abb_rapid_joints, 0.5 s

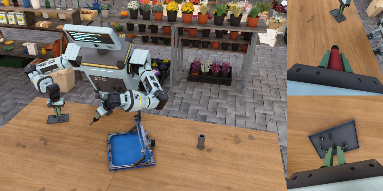R joints 84 67 -69 134 -109 89 45, 359 -282 32, -1 0 -100, 33 -94 -1, 13. L joints 100 40 -58 97 110 -87 126, 496 112 193, -21 -61 -76, -94 33 -1, 31. Torso joints 364. Base. Camera 1747 778 1190, -81 -25 -53, -28 96 -2
T_ROB_R: MoveAbsJ [83.6,67.3,-69.4,134.2,-108.8,89.3,45.3], vmax, fine, tool0;
T_ROB_R: g_MoveTo 13.1;
T_ROB_L: MoveAbsJ [99.9,39.8,-58.1,96.8,110.0,-86.9,125.8], vmax, fine, tool0;
T_ROB_L: g_MoveTo 31.3;
Set_torso [363.9];
Set_base [0.0,0.0,0.0];

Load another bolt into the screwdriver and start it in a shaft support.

T_ROB_R: MoveAbsJ [85.3,62.8,-67.5,131.3,-107.2,93.4,57.8], vmax, fine, tool0;
T_ROB_R: g_MoveTo 11.1;
T_ROB_L: MoveAbsJ [99.9,39.8,-58.0,96.8,110.1,-86.9,125.8], vmax, fine, tool0;
T_ROB_L: g_MoveTo 0.0;
